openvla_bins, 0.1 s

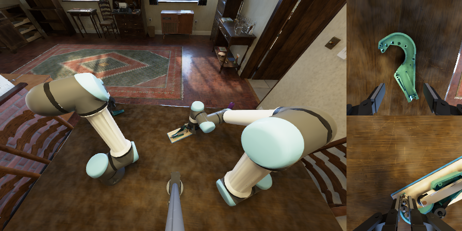R 150 116 932, 0 61 79, -100 -6 4, 14. L -543 -58 1035, -1 61 79, -7 -79 61, 75. Camera 857, 0 -61 -79

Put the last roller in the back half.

128 128 128 128 129 129 88 128 128 128 128 128 128 223
